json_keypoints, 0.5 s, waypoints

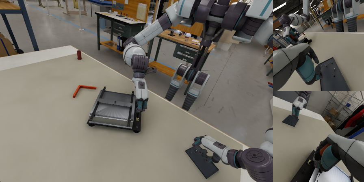R 593 -90 130, 0 0 -100, 71 71 0, 21, tips 20 34 153, 34 77 154, 9 73 154. L 561 290 56, -5 -15 -99, 33 93 -16, 1, tips 24 -43 133, 27 -75 135, 8 -54 93. Base. Camera 1074 167 652, -68 -42 -60, -61 78 15
{"right": {"points": [592.6, -89.1, 250.3, 578.6, -104.3, 130.3, 607.7, -75.1, 130.3], "thumb": [20.5, 33.6, 153.3], "index": [34.1, 77.4, 154.0], "middle": [9.4, 73.0, 154.0]}, "left": {"points": [567.4, 308.0, 174.6, 564.6, 299.8, 54.4, 557.6, 279.9, 57.8], "thumb": [24.5, -42.6, 133.3], "index": [27.0, -74.9, 135.2], "middle": [8.3, -53.9, 92.7]}, "base": [0.0, 0.0, 0.000]}

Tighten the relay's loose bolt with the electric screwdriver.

{"right": {"points": [591.0, -89.5, 247.8, 582.4, -99.4, 127.8, 600.8, -80.9, 127.8], "thumb": [25.2, 57.5, 146.4], "index": [30.9, 61.3, 148.0], "middle": [9.0, 69.2, 151.9]}, "left": {"points": [567.7, 308.1, 174.7, 565.0, 300.0, 54.5, 558.0, 280.0, 57.9], "thumb": [24.6, -42.6, 133.3], "index": [27.0, -74.7, 135.1], "middle": [8.6, -54.1, 92.6]}, "base": [0.1, -0.1, 0.000]}
